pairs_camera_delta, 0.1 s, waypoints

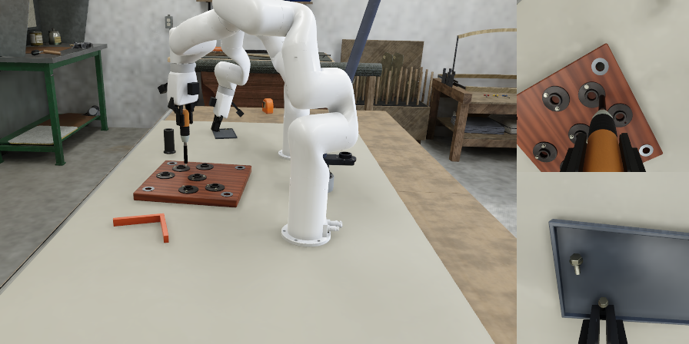R -190 -208 2115, -30 92 25, 29 34 -90, 6. L -242 -180 1546, -2 94 35, 59 -27 76, 31. Camera 565, 2 -94 -34

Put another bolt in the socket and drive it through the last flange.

R: position x=-1 y=+1 z=+0 rotation rx=-0.2 ry=-0.2 rz=-0.1 grip=+2 | L: position x=+0 y=+1 z=+0 rotation rx=-0.2 ry=-0.8 rz=-0.2 grip=-11
